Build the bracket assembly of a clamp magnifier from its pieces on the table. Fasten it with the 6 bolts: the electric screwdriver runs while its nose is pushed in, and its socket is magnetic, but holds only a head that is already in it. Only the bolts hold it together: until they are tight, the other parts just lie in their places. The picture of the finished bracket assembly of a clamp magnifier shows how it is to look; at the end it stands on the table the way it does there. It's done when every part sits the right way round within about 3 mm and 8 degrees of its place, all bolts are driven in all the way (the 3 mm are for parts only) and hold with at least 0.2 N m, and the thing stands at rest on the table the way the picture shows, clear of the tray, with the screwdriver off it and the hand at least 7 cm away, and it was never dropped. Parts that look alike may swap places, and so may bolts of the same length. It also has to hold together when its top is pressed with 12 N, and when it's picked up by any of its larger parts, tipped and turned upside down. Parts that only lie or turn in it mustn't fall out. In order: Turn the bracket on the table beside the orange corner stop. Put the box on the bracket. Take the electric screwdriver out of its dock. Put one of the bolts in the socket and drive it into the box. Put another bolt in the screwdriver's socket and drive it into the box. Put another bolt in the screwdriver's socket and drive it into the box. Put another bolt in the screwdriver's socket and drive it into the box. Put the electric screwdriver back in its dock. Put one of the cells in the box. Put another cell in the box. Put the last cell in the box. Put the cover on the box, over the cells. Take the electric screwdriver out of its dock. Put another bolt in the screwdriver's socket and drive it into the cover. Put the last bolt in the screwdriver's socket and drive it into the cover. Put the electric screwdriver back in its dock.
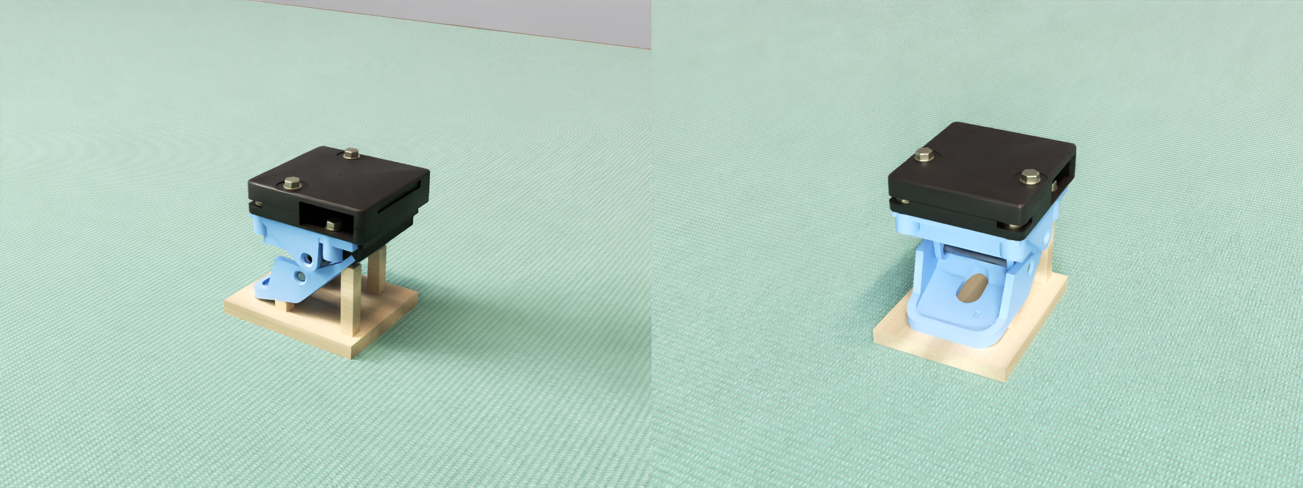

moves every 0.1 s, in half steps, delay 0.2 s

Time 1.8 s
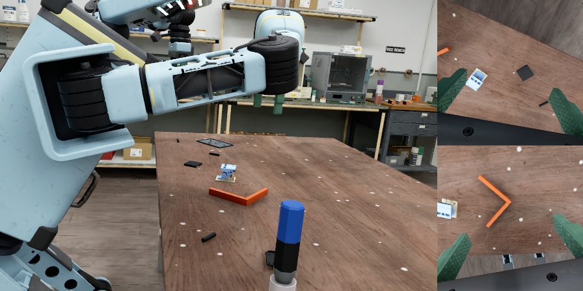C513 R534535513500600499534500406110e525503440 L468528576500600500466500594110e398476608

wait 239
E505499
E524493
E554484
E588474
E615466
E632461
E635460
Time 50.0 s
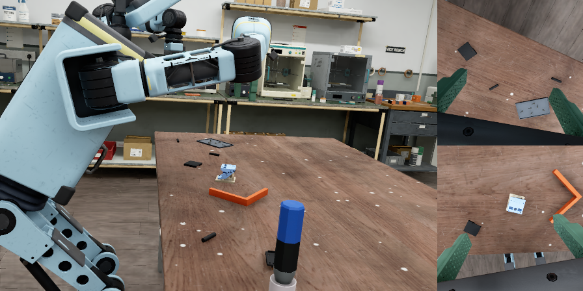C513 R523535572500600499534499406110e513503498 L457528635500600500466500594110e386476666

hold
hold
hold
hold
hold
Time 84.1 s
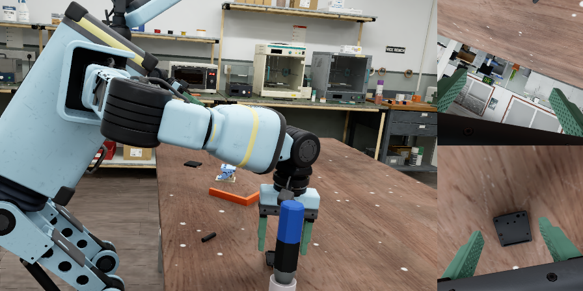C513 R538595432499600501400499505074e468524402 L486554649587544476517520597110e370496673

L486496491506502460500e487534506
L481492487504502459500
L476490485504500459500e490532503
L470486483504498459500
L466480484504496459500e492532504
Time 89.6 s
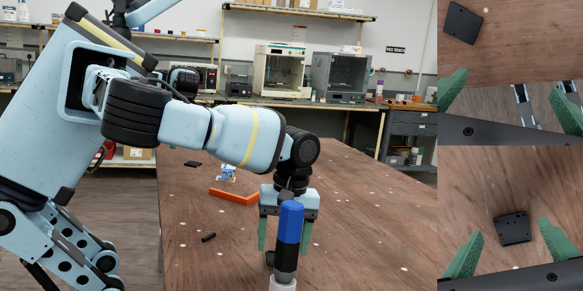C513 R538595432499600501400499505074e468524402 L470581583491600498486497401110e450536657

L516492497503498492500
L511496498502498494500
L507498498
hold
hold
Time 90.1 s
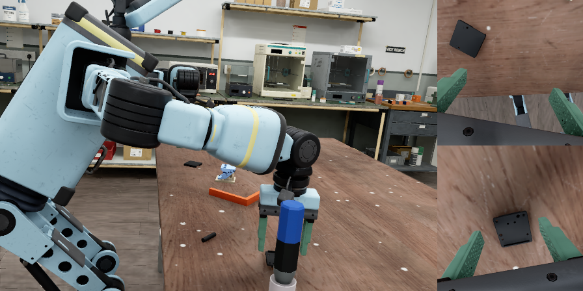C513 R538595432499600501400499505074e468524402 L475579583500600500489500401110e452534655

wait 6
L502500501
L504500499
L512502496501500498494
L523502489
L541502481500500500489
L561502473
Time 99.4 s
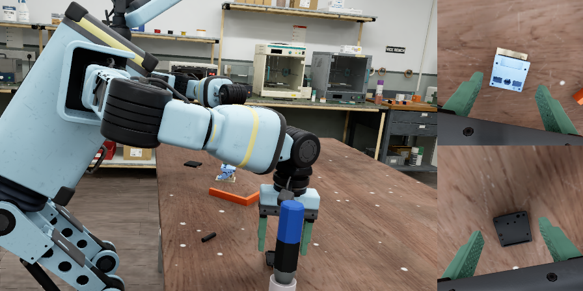C513 R538595432499600501400499505074e468524402 L513587565501600500489500401074e469536628

L503526499500500500492
L502524501500500500500
L500518500
L500510500
hold
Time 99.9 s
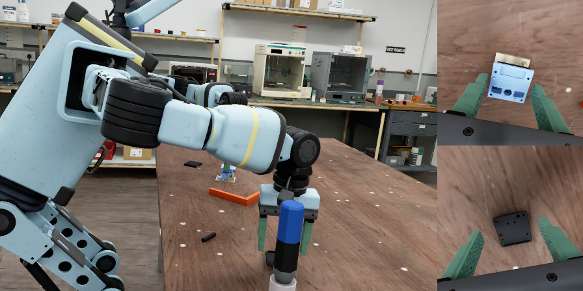C513 R538595432499600501400499505074e468524402 L514594566500600500488500401058e469539628

hold
hold
L499500502
L501502503
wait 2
L498500499500500500478
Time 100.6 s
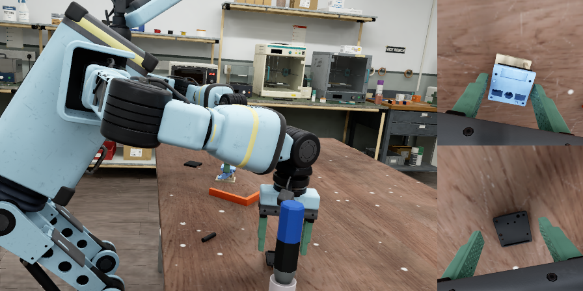C513 R538595432499600501400499505074e468524402 L514595566500600500488500401058e469540628

hold
L500500500
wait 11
L500498500
L499496502
L499492502500496500500
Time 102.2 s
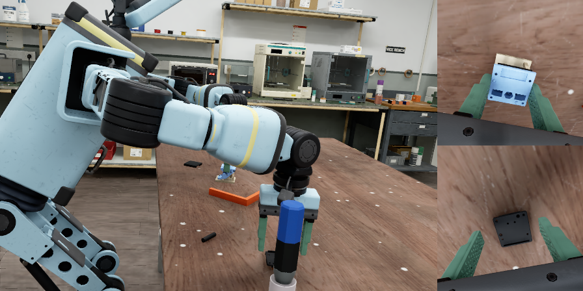C513 R538595432499600501400499505074e468524402 L514595566500600500488500401048e469540628

L500490500500490500500
L500486500500478500500
L497486501500462500500
L497490501500446500500
L499496502500434500500
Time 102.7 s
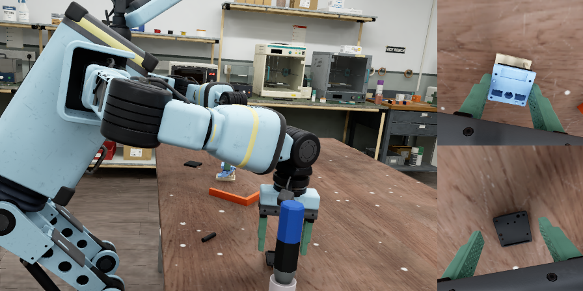C513 R538595432499600501400499505074e468524402 L514592566500600500497500400048e469539628

L499500502502428501500
L499500502502424501500
L499500502500426500500
L499500502500430500500
L499502502500430500500
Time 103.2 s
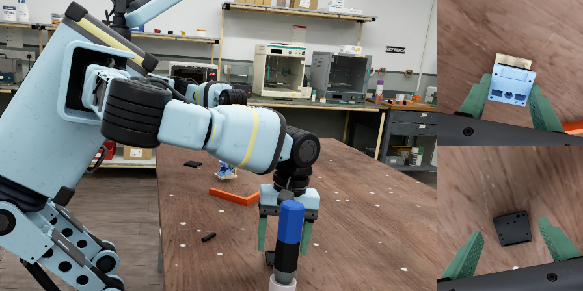C513 R538595432499600501400499505074e468524402 L513591566500600501556501417048e468540628

L499502502501430498500
L499506502500440500500
L500510500500456500500
L500514500500472500500
L500512500500486500500
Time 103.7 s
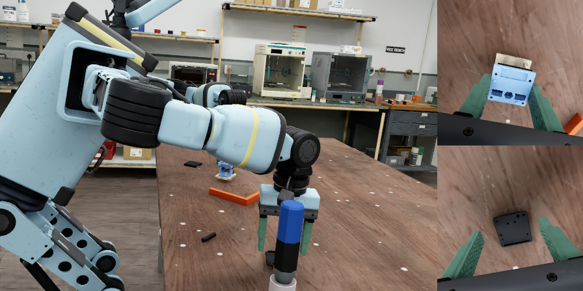C513 R538595432499600501400499505074e468524402 L513592567500600501595500468048e467543628

L500510500500494500500
hold
hold
L500500500
hold
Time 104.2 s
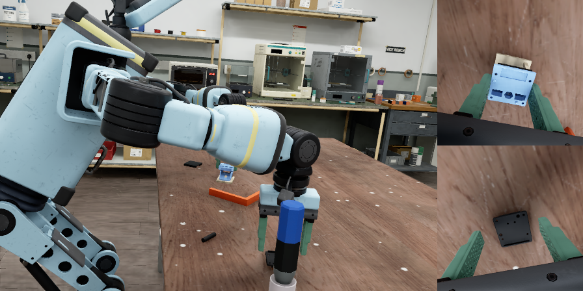C513 R538595432499600501400499505074e468524402 L513595567500600501598500482048e467545628

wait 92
R499502502500500500503
R499512504
R496522505498500499491
R497526503
R499528502500500500490
R500524500
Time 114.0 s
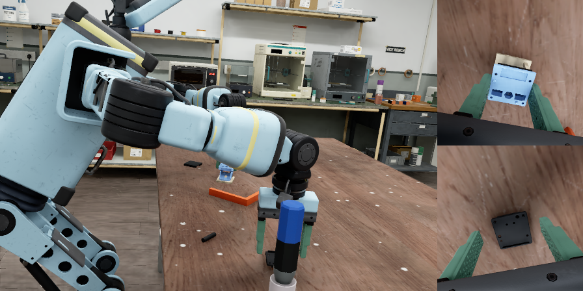C513 R538598432499600500400499505070e468525402 L513595567500600501598500482048e467545628

R500520500
R500510500
R500504500
hold
hold
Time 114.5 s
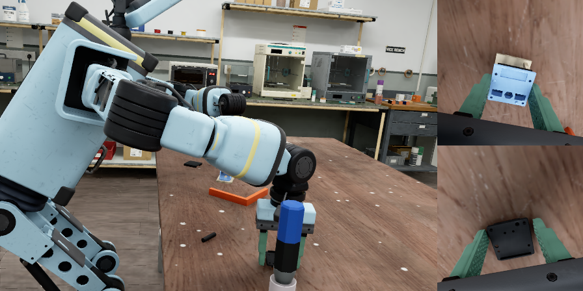C513 R537603433499600500400499505060e469525403 L513595567500600501598500482048e467545628

hold
R499502502
hold
R500500500500500500477
hold
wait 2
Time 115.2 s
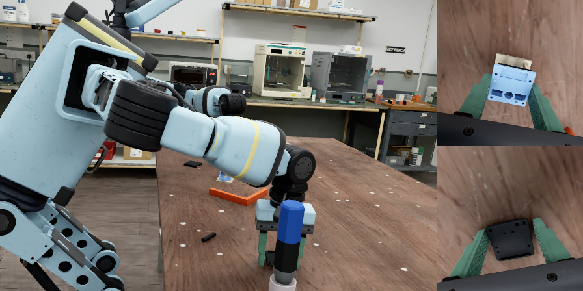C513 R537604433499600500400499505060e469526403 L513595567500600501598500482048e467545628

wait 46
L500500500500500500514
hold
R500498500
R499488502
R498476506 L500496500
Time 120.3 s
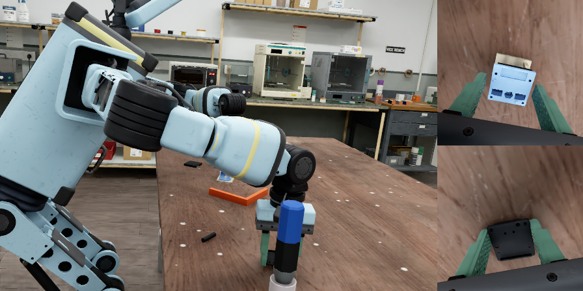C513 R537604433499600500400499505051e469525403 L513595567500600501598500482062e467545628

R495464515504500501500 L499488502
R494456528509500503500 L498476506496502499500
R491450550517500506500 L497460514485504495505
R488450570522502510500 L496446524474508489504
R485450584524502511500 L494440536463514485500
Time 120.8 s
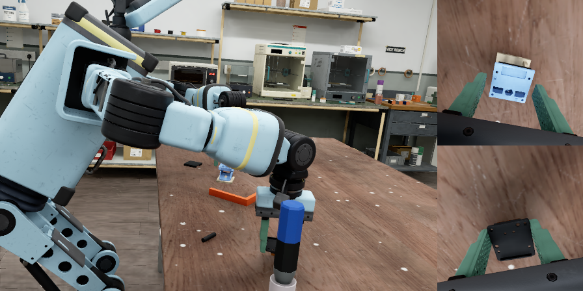C513 R537598435499600502400499505051e468525402 L513593567500600500598500482062e467544629

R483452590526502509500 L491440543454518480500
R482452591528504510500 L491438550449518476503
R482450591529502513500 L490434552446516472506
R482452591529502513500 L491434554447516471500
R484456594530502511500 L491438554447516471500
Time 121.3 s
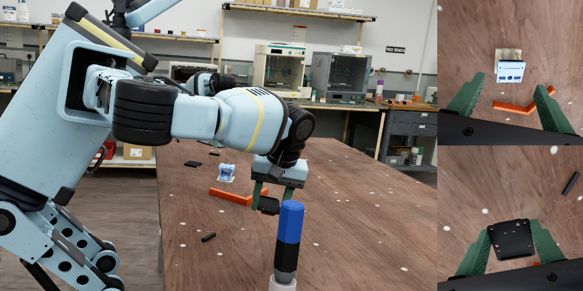C513 R532582459490596527401488505052e471524404 L511576577514592463593475473068e452547651

R486462595528502510500 L494440547447514469500
R489470598528502512500e530498517 L496444535448512467503
R489478598528502512500 L502454511449512465500
R486482599529502513500 L508466488449510463500
R484482605529502513500 L513478469449506463500
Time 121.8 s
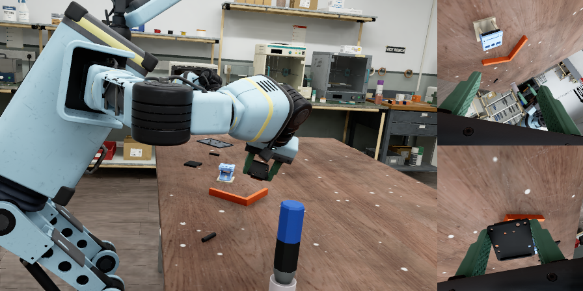C513 R528571485481584551403476502051e478524407 L509558591529555422576437484075e429556665

R483476608532504511500e536506525 L516484461453504466500
R484476605530504511500 L512490466463504474500
R486476599529502513500 L507492475474502482500
R485478601529502513500 L505494487486500491500
R487482603528502512500 L503500492495500496500
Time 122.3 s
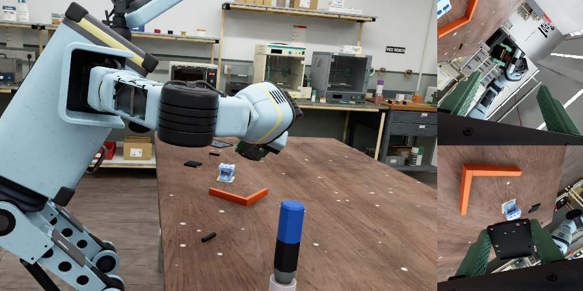C513 R523565514474564572406465496051e488526414 L512551584534507406551415512075e424575655

R487480602528502510500
R490482600528502512500e540526550
R489482596528502512500
R487484595528502512500
R486484593528502512500
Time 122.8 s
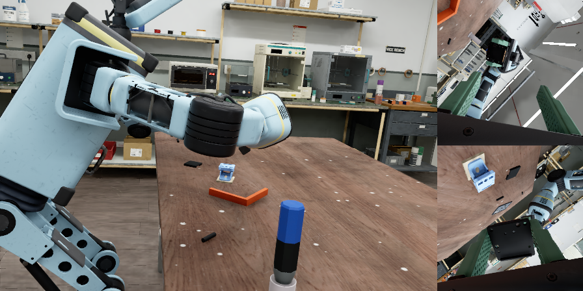C513 R520560539468541585411457488051e499533427 L512550582534500406547414517075e424578652

R485482590528500510500
R485484578528500510500
R486486565524502511500e510546550
R490492547518502509500
R492496529513502507500
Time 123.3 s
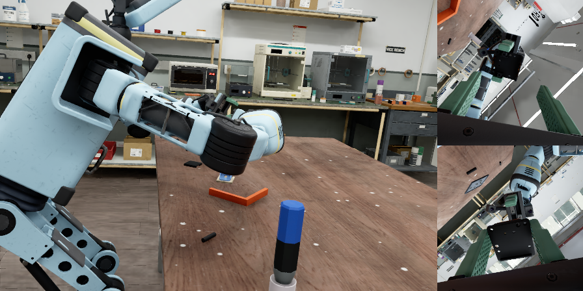C513 R516554567465511593416451475051e507546443 L512551582534500406547414517075e424578652

R495498513508500503500
R498498506
hold
hold
hold
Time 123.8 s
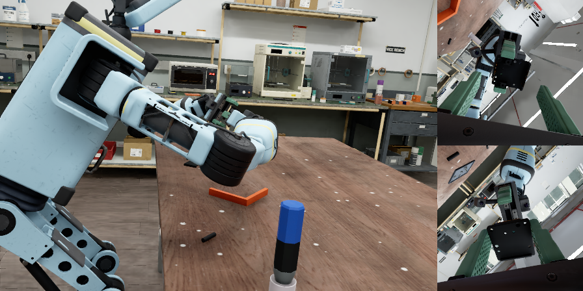C513 R514553574466500594419450470051e507553450 L512551582534500406547414517075e424578652

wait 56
L501500498
L501500496
L502500488500498500500
L504500478502494501493
L506500470504494501500
L510500472502496501487
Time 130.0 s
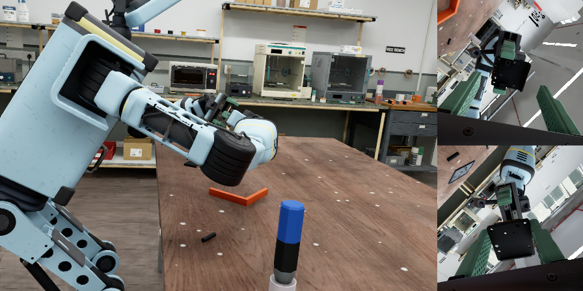C513 R514553574466500594419450470051e507553450 L513551581534500406547414518075e424578652

L511500476
L509498480500498500491
L505498485
L503500492
hold
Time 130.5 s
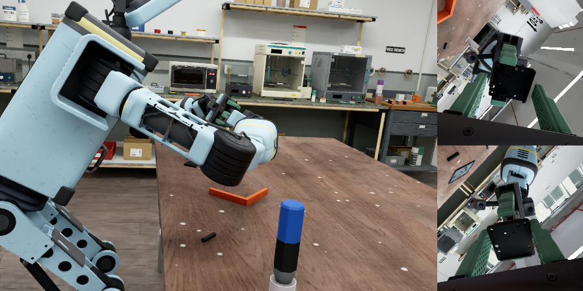C513 R514553574466500594419450470051e507553450 L515551574538501407547414518061e427578650

hold
L500500500500500500478
hold
hold
hold
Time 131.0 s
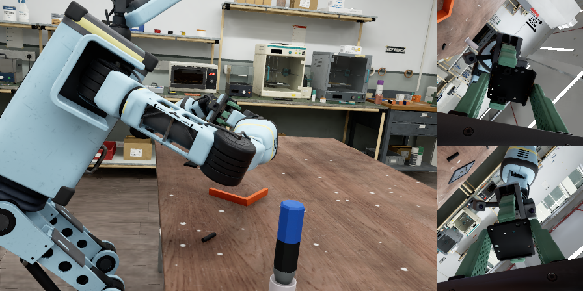C513 R514553574466500594419450470051e507553450 L515550573538501407547414518053e428578650

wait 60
R500498500500500500516
hold
hold
hold
hold
hold
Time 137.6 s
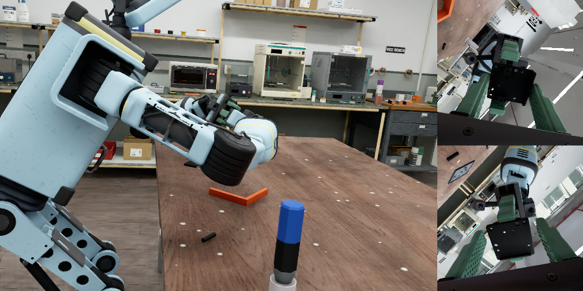C513 R514553574466500594419450470067e507552450 L515551573538501407547414518052e428578650

R501502498
R504500489
R507498479
R511496464 L499500502
R515492450498500499500 L498500506
R515478440492500497500 L494502511506502496500
R510464436489500496500 L493504513510502489500
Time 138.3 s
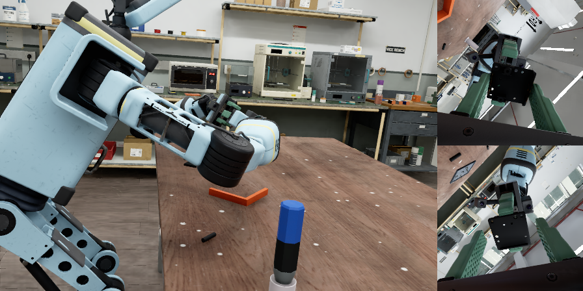C513 R516552568466500594419450470067e506552446 L515551573538501407547414518052e428578650

R507454432485500495500 L495508509521502476500
R503450431481500493500 L497516503535504461500
R502456429479500493500e478432448 L501520498543508451500
R503468425479498495503 L505522493548510447500
R505482415479498493500 L506524489549514445500
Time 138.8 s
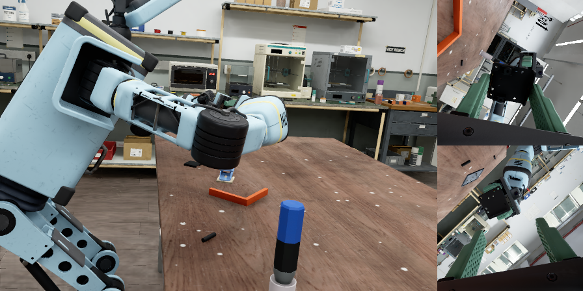C513 R518542552467513593416451477067e502539431 L514553575537510408530405502052e427576652

R504494406479500493500 L504522489549518445500
R505502402477500492495 L504522489548520447500
R505506402477498492500 L504520489548524449500
R505508402477498492500 L502522488548528449500
R506508400477500492500 L504522489548530449500
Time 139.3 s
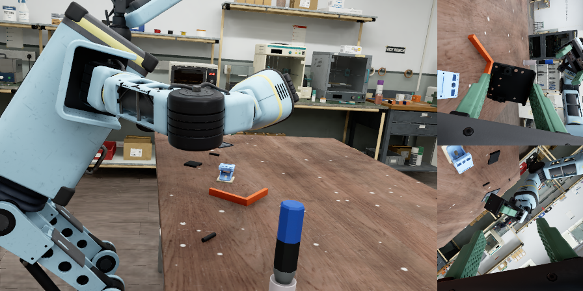C513 R519538525468536588412453488065e490527417 L515560573534536413472416454052e433571653

R504504404479500493500 L503522491546532453500
R505504408479498493500 L503522492546536455500
R506504406479498493500 L503522491545540457500
R508506401477500492497 L503522491544542458500
R506506398477500492507 L501520490544546460500
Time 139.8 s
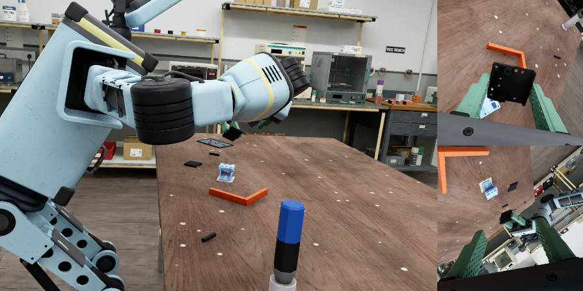C513 R520540498472555578409458496065e478523407 L516566570530557424425465444052e440565652

R506504398477500492500 L501520490543548462500
R507504396477500494500 L503522492542552464500
R507506396477498494500 L503522492542554466500
R508506401477498492500 L501520492539556467500
R508506405479500493503 L503518492538558471500
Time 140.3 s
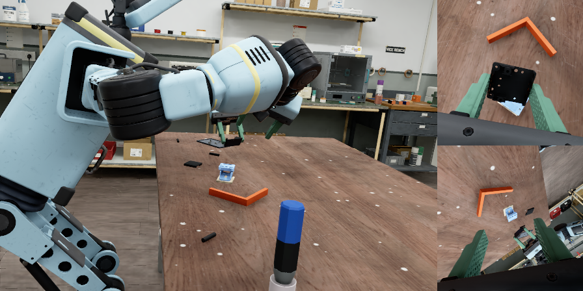C513 R522541469477572565406465505062e468521402 L517572567523576440403515482052e449557649

R509504403479500493500 L503518492538560475500
R509504401477498492494 L504518495538562477500
R506504398477498492500e491504497 L503518497537566479500
R506504398477500492500 L501518498536570481500
R505502396477500492500 L498516499534570487500
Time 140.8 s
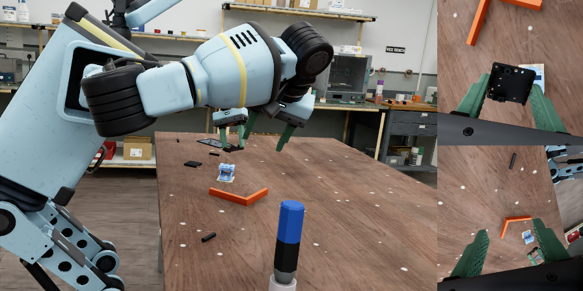C513 R524542442482585549404474511059e462520400 L518577566514590459418534546052e458549642

R504500399477500492500 L499512502531568490500
R505500413479500493500 L499512504528562493500
R506500428483498494500e496486499 L498510506525556496500
R506500434482498496500 L498510506522554499500
R505502427479500493500 L499512504521556501500
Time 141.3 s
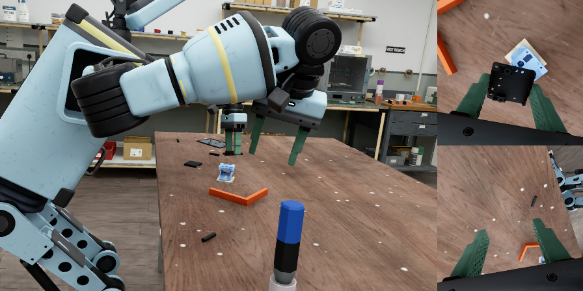C513 R525542417488594533403483515059e459520399 L518581566506598480462521590052e465542635

R505506421477500492500 L497514503520556503500
R507506422477500492500 L499506504516544502500
R508506429479500493500 L499504504512528502500
R508506435479500493500 L499504502506516502500
R507506443481500493500 L500502500502506501500
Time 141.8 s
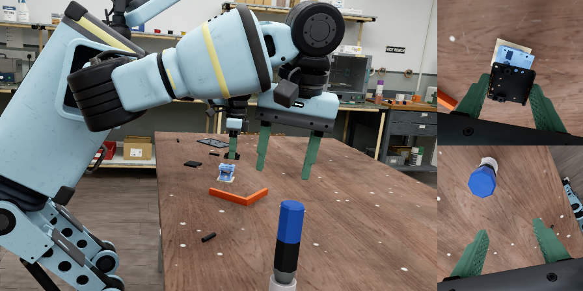C513 R527543397494599515402492517059e458517399 L517584567500600497511503599052e469536628

R505506457487500495500
R501504473492500497500
R501502485
R502500494498500499500
hold
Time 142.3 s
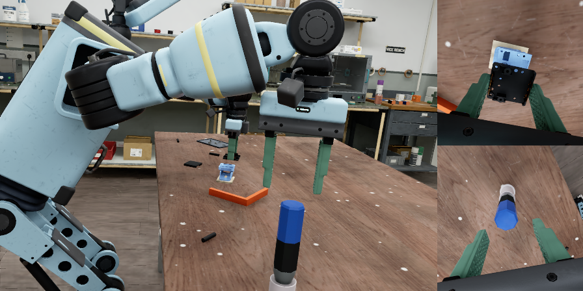C513 R528545383499600501402499518059e457517398 L517584567499600500518500598052e469535627

hold
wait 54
L497502501
L495506502
L488514504
L483520505501500498500
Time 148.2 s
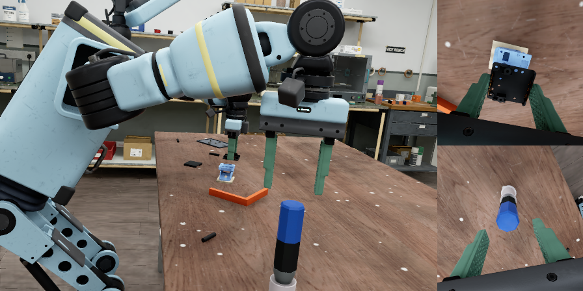C513 R528545382499600501402499518059e457517399 L517585567499600500518500598052e469536627

L486522504
L491520501
L497512501
L500504500
hold
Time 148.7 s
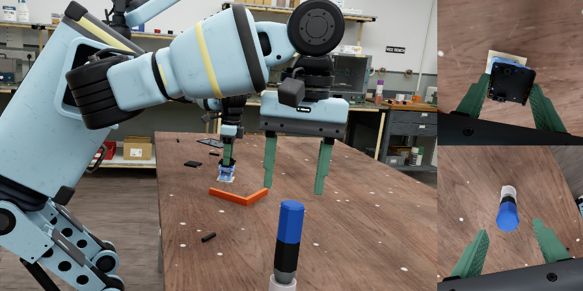C513 R528545382499600501402499518059e457517399 L514590568500600501518499598052e468538630

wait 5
L500502500
L500504500
L500506500
L500506500
L500506500
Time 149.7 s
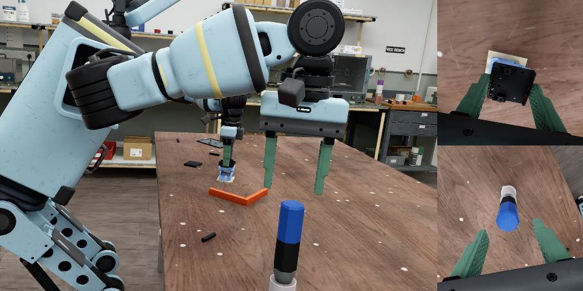C513 R528545382499600501402499518059e457517399 L514590568500600501518499598052e468539630

L500506500
hold
hold
L500502500
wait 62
R500502500500498500500
R501504498500496500503
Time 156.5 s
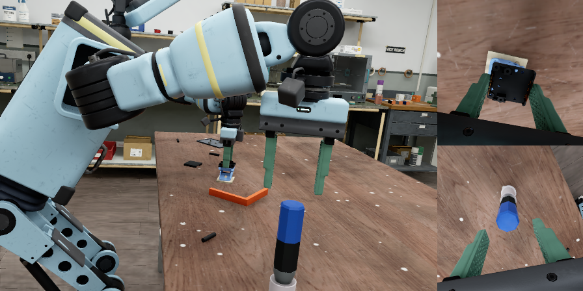C513 R528545382499600501402499518059e457517399 L514592568500600501518499598052e468539630

R501516496500490500500
R502528494500484500495
R501540496500486500500
R501548498500492500490
R501550498
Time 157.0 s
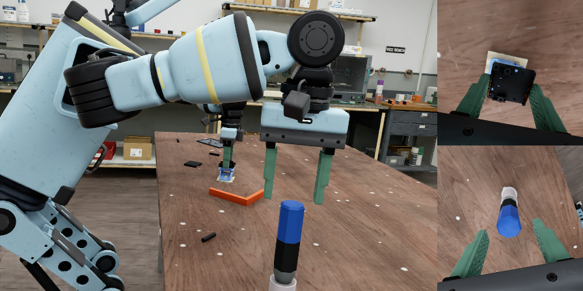C513 R529549382499600501400499509056e456517398 L514592568500600501518499598052e468539630

R503552499501500498495
R502552501
R499548502500500500497
R497538501
R500526500
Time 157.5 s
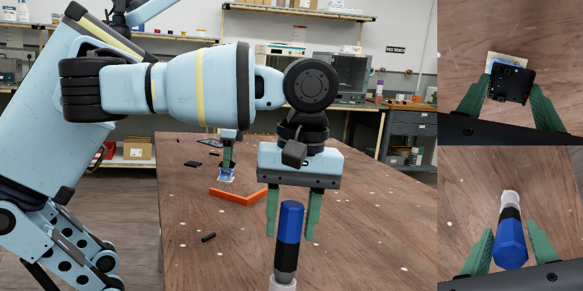C513 R529564382500600501400500507041e453516398 L514592568500600501518499598052e468539630

R500514500
R500506500
R500502500
hold
R500500500500500500460
